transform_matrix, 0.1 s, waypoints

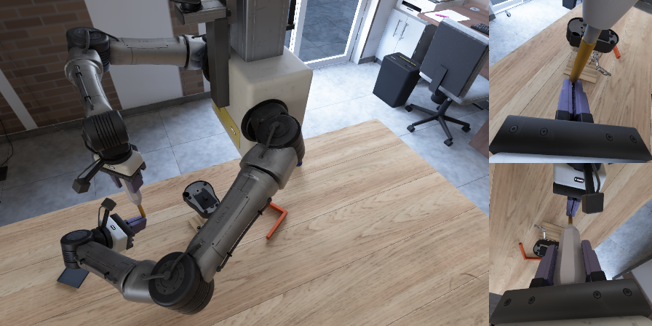R 401 123 1118, 0 -1 -100, 70 -72 0, 34. L 416 129 942, -84 -36 -40, -39 92 0, 2. Base. Camera 337 664 1701, -29 -61 -73, -91 41 2
right matrix: 0.715 0.699 -0.005 0.401 0.699 -0.715 -0.007 0.123 -0.008 0.002 -1.000 1.118; gripper: 0.034
left matrix: -0.366 -0.392 -0.844 0.416 -0.161 0.920 -0.358 0.129 0.917 0.005 -0.399 0.942; gripper: 0.002
base: 0.000 0.000 0.000

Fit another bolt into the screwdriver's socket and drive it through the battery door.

right matrix: 0.716 0.699 -0.003 0.402 0.699 -0.716 -0.001 0.123 -0.003 -0.002 -1.000 1.120; gripper: 0.000
left matrix: -0.369 -0.379 -0.848 0.416 -0.155 0.925 -0.346 0.129 0.916 0.004 -0.401 0.942; gripper: 0.003
